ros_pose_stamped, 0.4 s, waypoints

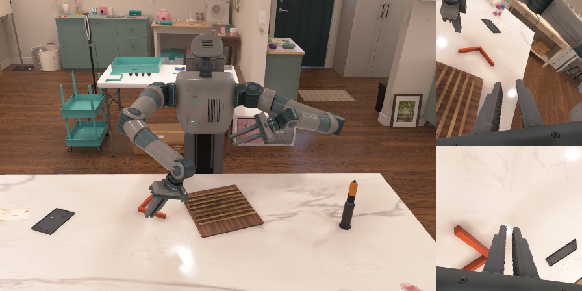R 715 -228 833, -10 -53 -84, 48 -77 43, 11. L 448 121 1028, -1 -91 -42, -70 -29 65, 24. Base. Camera 1974 -41 1775, -89 5 -45, 5 100 3
right_pose: {position: {x: 0.7149, y: -0.2279, z: 0.8327}, orientation: {x: 0.934, y: 0.224, z: -0.112, w: 0.255}}
right_gripper: {position: 0.0110}
left_pose: {position: {x: 0.4485, y: 0.1212, z: 1.0280}, orientation: {x: 0.778, y: -0.322, z: 0.200, w: 0.501}}
left_gripper: {position: 0.0245}
base: {forward: 0.0000, left: 0.0000, turn_left: 0.000}

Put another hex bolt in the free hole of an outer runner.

right_pose: {position: {x: 0.7175, y: -0.3082, z: 0.8321}, orientation: {x: 0.941, y: -0.050, z: -0.066, w: 0.329}}
left_pose: {position: {x: 0.4485, y: 0.1213, z: 1.0279}, orientation: {x: 0.778, y: -0.322, z: 0.200, w: 0.501}}
base: {forward: 0.0000, left: -0.0001, turn_left: 0.000}
